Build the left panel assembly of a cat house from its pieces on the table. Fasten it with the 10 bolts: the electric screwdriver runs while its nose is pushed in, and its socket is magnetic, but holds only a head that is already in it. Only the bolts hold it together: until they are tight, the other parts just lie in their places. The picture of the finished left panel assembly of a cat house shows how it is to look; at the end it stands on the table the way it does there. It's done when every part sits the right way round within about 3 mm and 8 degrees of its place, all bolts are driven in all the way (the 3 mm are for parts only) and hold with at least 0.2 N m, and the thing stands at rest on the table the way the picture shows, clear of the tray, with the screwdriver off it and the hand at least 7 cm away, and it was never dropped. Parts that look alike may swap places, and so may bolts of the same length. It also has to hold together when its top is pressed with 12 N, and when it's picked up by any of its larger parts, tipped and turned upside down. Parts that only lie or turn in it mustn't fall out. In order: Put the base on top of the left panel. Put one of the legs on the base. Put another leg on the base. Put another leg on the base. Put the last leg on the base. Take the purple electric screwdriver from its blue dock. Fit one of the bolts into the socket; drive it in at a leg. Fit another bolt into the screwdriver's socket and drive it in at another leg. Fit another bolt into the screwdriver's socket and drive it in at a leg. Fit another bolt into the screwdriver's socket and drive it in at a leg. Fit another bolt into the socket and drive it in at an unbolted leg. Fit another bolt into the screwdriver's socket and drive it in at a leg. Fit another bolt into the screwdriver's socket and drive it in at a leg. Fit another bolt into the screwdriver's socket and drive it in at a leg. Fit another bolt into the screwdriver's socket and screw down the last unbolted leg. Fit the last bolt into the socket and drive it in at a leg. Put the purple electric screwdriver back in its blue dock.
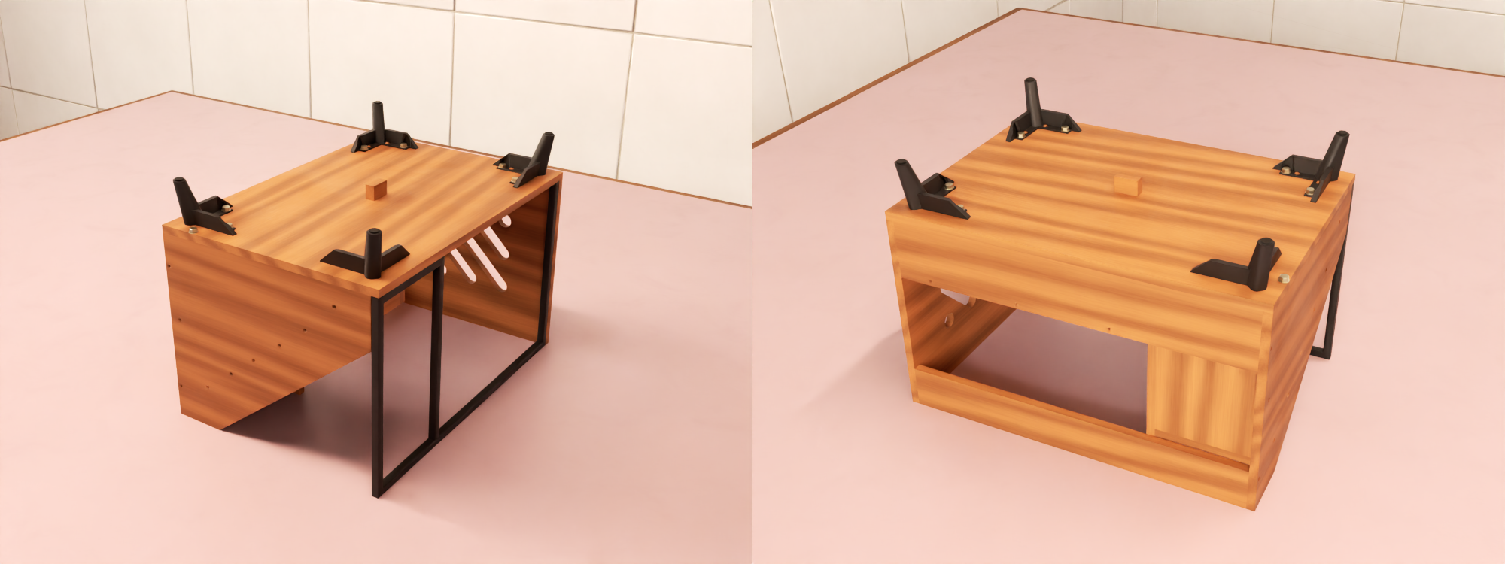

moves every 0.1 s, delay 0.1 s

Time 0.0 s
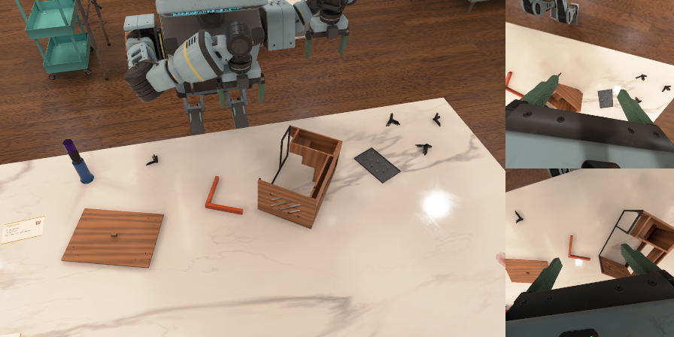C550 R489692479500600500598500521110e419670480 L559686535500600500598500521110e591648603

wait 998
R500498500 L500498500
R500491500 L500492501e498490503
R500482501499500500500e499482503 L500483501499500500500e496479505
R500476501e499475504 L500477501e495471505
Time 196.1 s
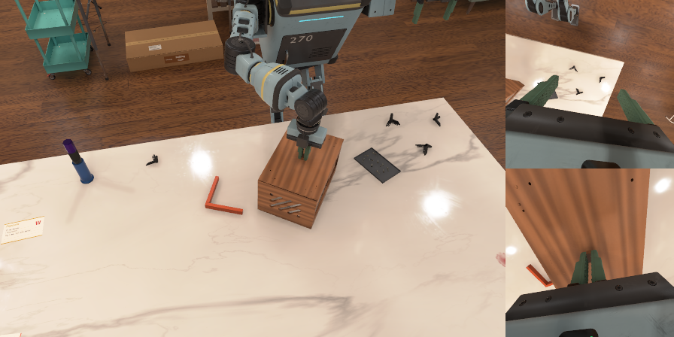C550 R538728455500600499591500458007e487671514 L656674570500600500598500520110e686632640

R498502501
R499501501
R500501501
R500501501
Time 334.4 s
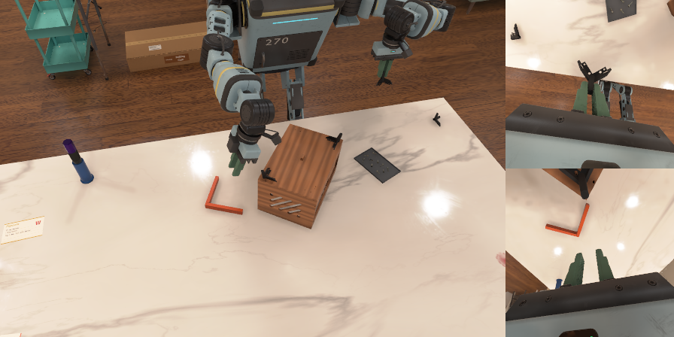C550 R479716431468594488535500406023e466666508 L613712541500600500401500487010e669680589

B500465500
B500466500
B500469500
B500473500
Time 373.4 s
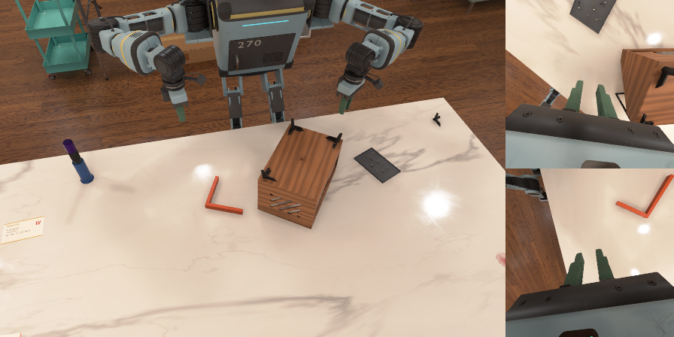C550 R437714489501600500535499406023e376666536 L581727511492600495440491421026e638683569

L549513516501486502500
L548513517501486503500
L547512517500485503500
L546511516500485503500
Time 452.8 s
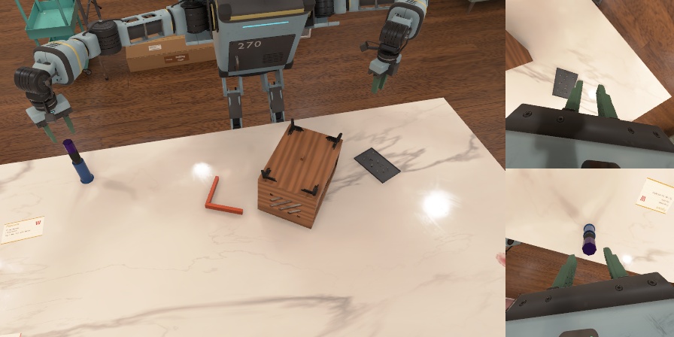C550 R344716469500600500427500432050e373670540 L609715524500600500576500565026e646659592

R500533499500497500500
R499537500
R498537501500499500500
R499531500
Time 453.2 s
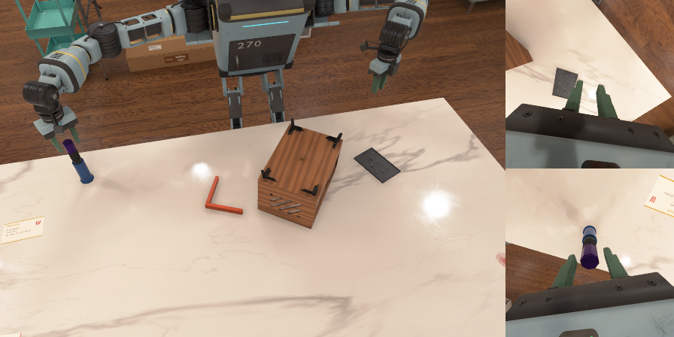C550 R344732469500600500429500429050e372675541 L609715524500600500576500565026e646659592

R501525500
R501519500
R501513500
R500508500
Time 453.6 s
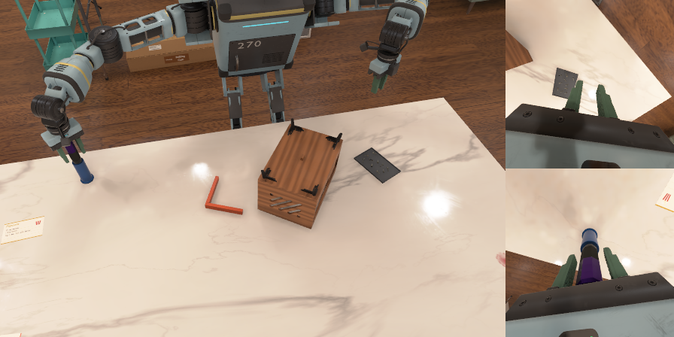C550 R344742469500600500430500429050e373678540 L609715524500600500576500565026e646659592

R500505500
R500504500
hold
R499504500500499500460
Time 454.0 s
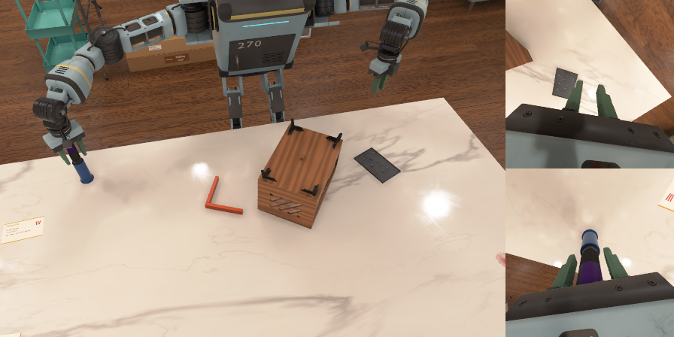C550 R344743469500600500430500429050e373678540 L609715524500600500576500565026e646659592

R499504500500499500460
R499504500500500500460
R499504500500500500468
hold
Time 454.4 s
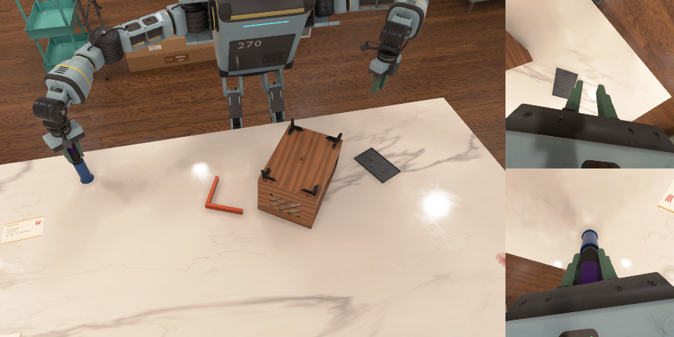C550 R344743469500600499430499429029e373678540 L609715524500600500576500565026e646659592

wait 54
R500503500
R499498501
R499490501
R499478501
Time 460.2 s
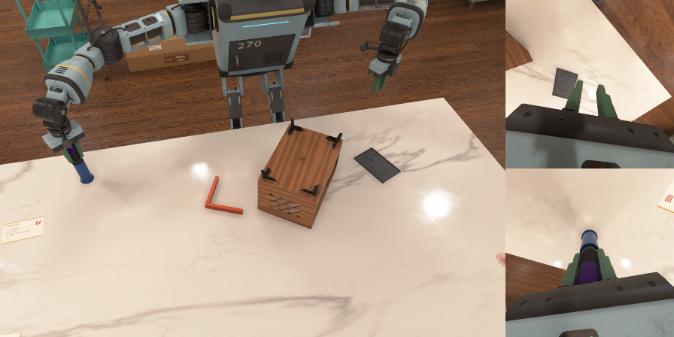C550 R344743469500600499430500428029e373678541 L609715524500600500576500565026e646659592

R500467501
R501461501
R501459501
R501458501
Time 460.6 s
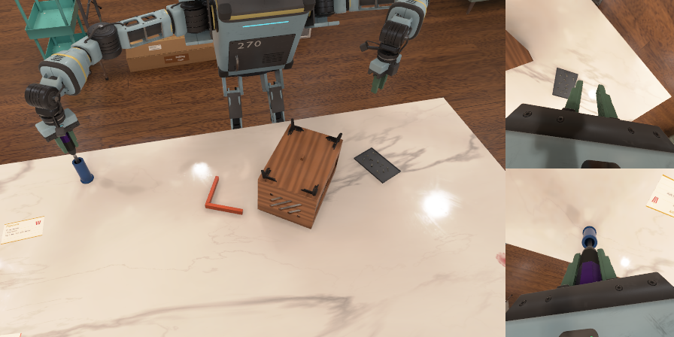C550 R344726470500600499430499428029e372673542 L609715524500600500576500565026e646659592

R501456499
R501455498
R501453498e510479488
R500451499
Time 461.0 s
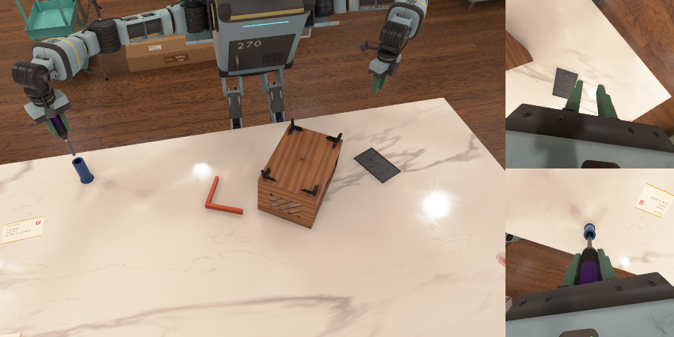C550 R344707469500600499430500429029e374666539 L609715524500600500576500565026e646659592

R500451501
R502457503
R502465502
R500476500
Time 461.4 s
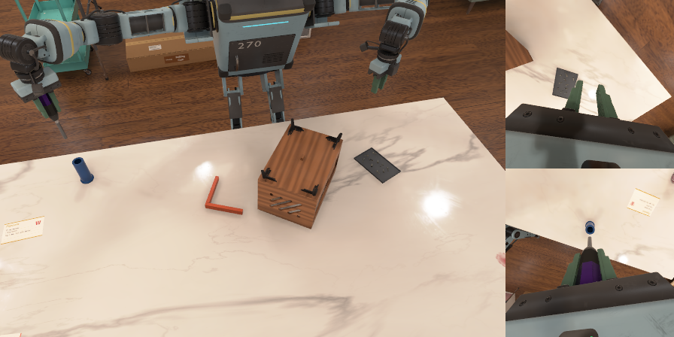C550 R344690470500600499430499428029e378660536 L609715524500600500576500565026e646659592

R500486498
hold
hold
hold
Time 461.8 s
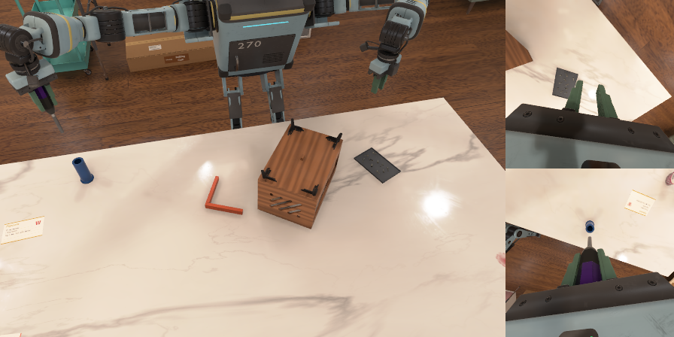C550 R345685469500600499430499428029e383655532 L609715524500600500576500565026e646659592

L500500500
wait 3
R500499501
B501501500
B505504500
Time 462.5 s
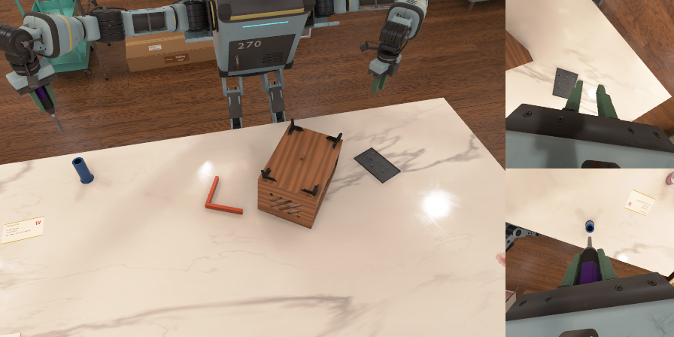C550 R344685469500600499430499428029e382655532 L609715524500600500576500565026e646659592

B514511500
B523518500
B532524500
B538529500
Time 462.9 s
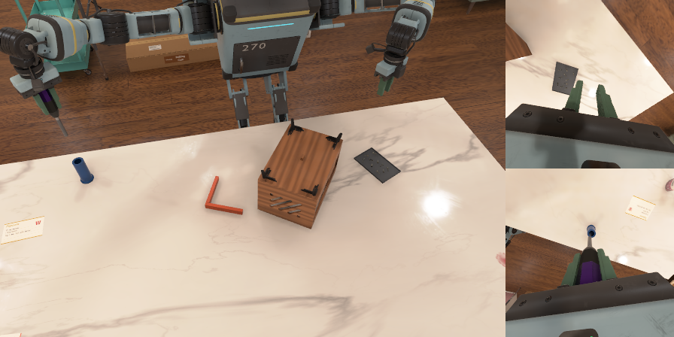C550 R351685464500600499430499429029e387655528 L615714519500600500576500565026e651659588

B542532500
B543533500
B543533500
B540531500
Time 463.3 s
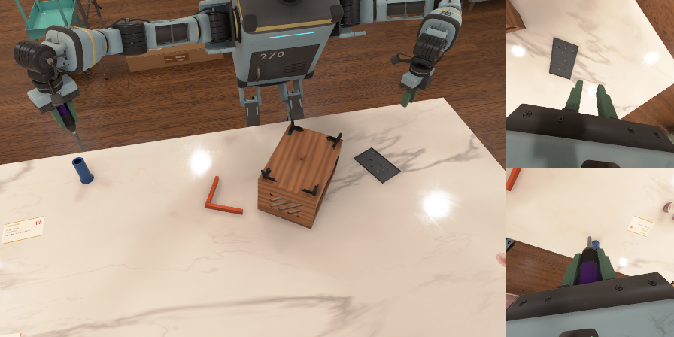C550 R371685447500600499430499428029e408655510 L635715501500600500576500565026e672659569

B535527500
B529522500
B521516500
B511509500
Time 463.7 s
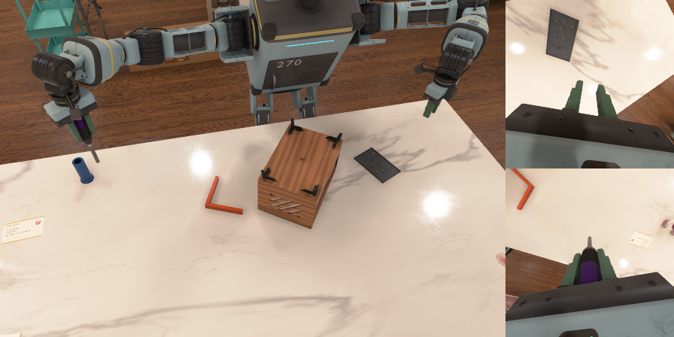C550 R384685436500600500430499428029e421655499 L648715490500600500576500565026e684659559

hold
hold
hold
hold
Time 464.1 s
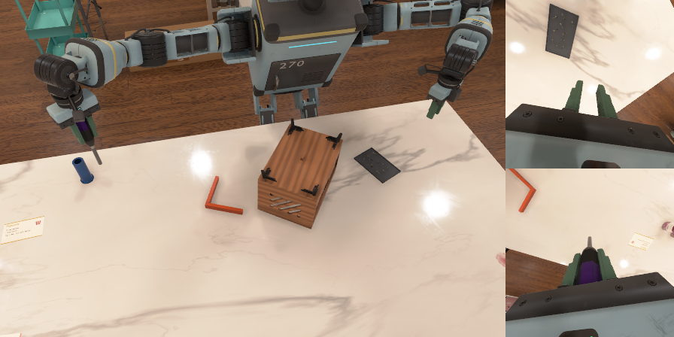C550 R383685436500600499430499429029e422655498 L648714490500600500576500565026e685659558

hold
hold
hold
hold
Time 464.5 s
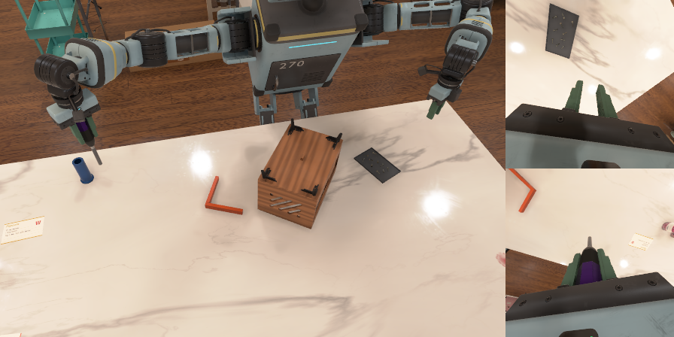C550 R384685436500600499430499428029e422655498 L648715490500600500576500565026e685659558

hold
hold
hold
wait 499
L497504500500498500500
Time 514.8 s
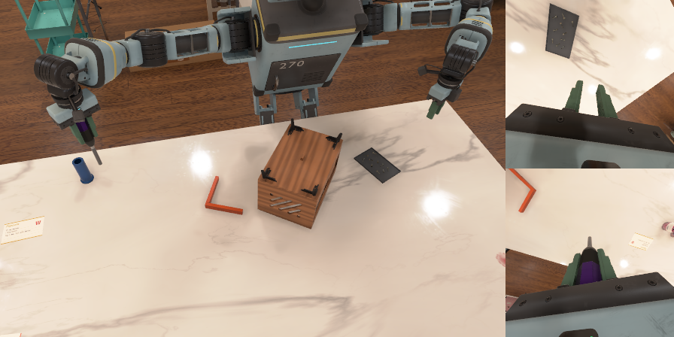C550 R384685436500600499430499428029e422655498 L648715490500600500576500565026e685659558

L492509501500496500492
L485518500500493500500
L478527499500490500492
L473534498500487500492
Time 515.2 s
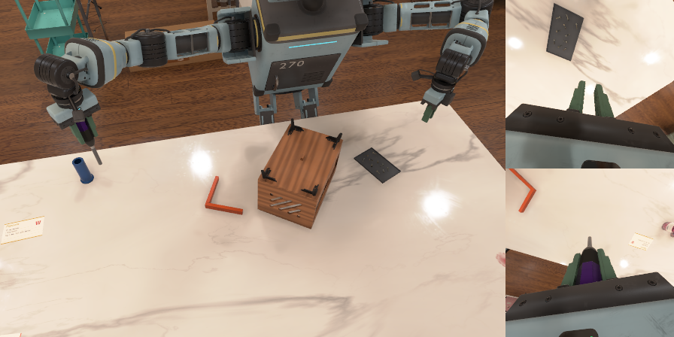C550 R384685436500600499430499428029e422655498 L644720490500600500571500571014e685660556

L469538498500485500495
L467541500500483500500e490504472
L466541501500483500500
L465541500499483500500
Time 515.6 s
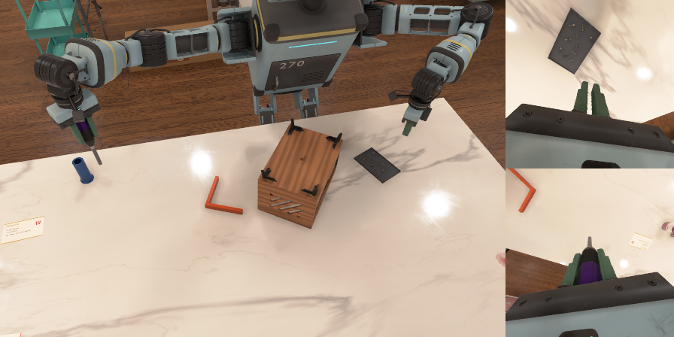C550 R384685436500600499430499428029e422655498 L628739489501600501550499587009e680663542

L466541497499483501500
L469537497500485501500e482513468
L473531499500487500500
L479524501499490500500
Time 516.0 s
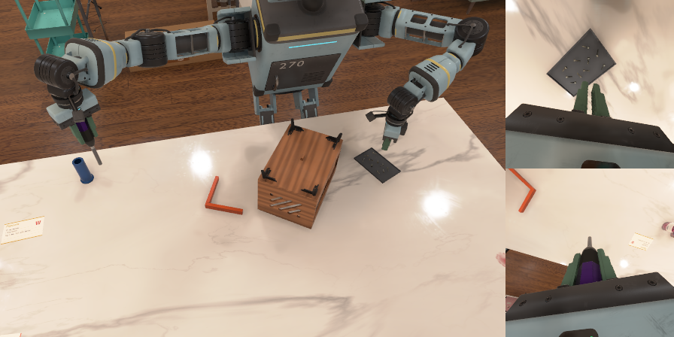C550 R384685435500600499430499428029e422655498 L615755489501600501529499596009e672668528

L487516500499493501500
L494508500
L498502500500499500500
hold
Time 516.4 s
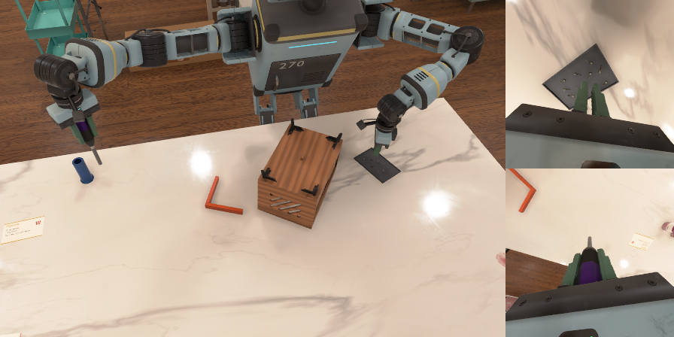C550 R384685436500600499430499428029e422655498 L611760489500600500523500597009e670671525

hold
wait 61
L500501500
L500503500
L500506500
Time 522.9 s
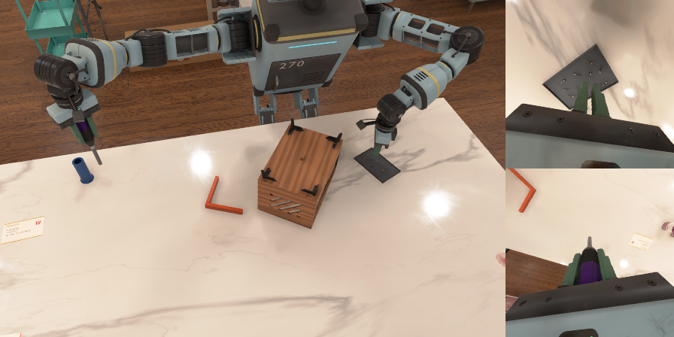C550 R384685436500600499430499428029e422655498 L611760489500600500523500597009e670671525

L501510500
L501514499500501500500
L500516499
L500515499e496506495
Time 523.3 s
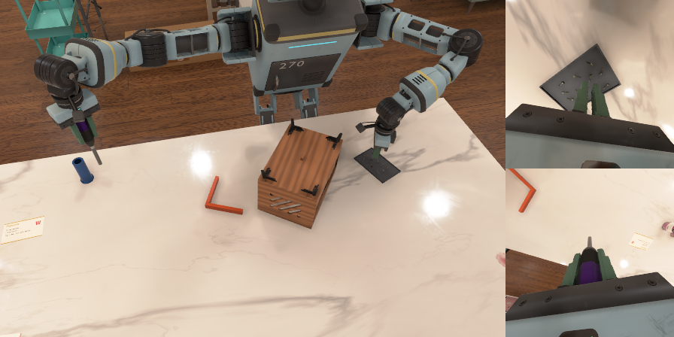C550 R384685436500600499430499428029e422655498 L611764488500600500524500597009e670674524

L500512499
L501509500
L501505500
L501503500
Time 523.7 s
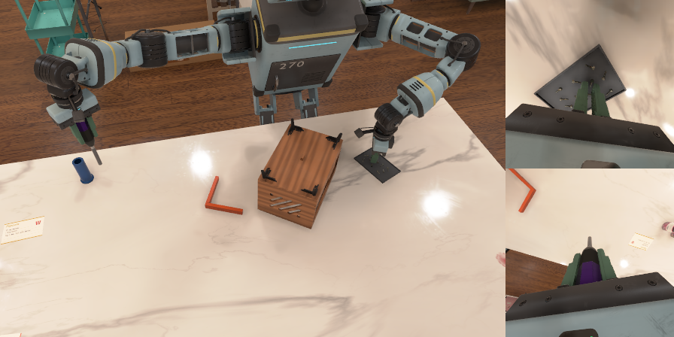C550 R384685436500600499430499429029e422655498 L611770488500600500524499597009e669676522

hold
hold
L500500500500500500497
hold
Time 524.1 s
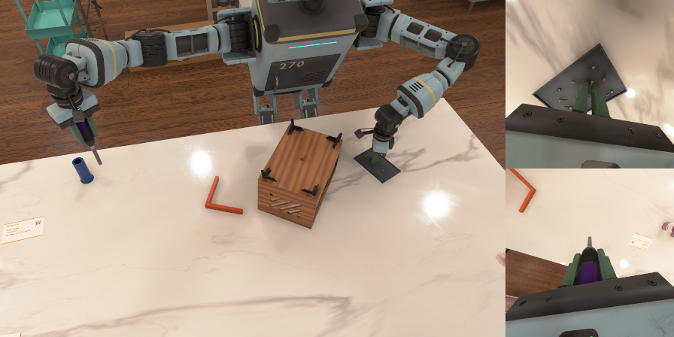C550 R384685436500600499430499428029e422655498 L611770488500600500524500597009e669677522

hold
L500500500500500500497
hold
hold
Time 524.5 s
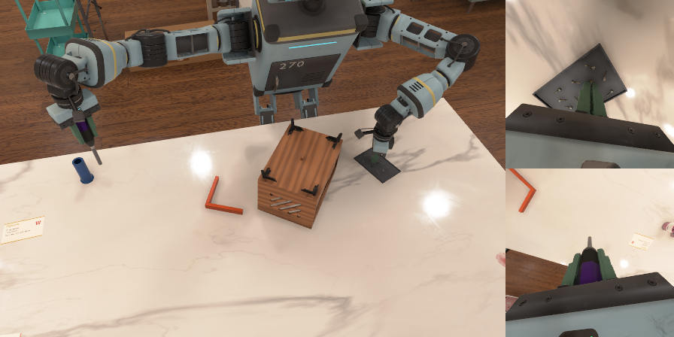C550 R384685436500600499430499428029e422655498 L611770488500600500524500597002e669677522

L500500501500500500508
hold
hold
hold
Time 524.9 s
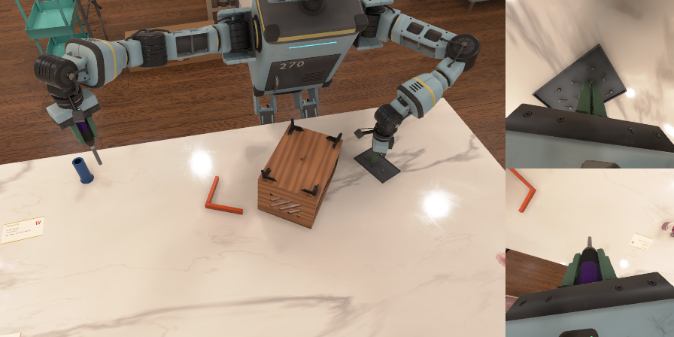C550 R384685436500600499430499428029e422655498 L611770488500600500524500597002e669677522

hold
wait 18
R503499501 L500499500
R508499503 L500496500
R517499505 L499492500500500501500
